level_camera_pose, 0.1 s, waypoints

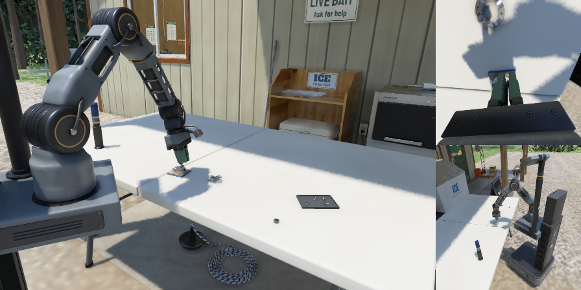R -128 403 1024, 21 97 -9, -39 0 -92, 7. Base. Camera 475, 0 32 95, 100 0 0
R468601506521597491461500408007 B500500500

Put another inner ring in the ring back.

R462606508520597489454499411004 B500500501
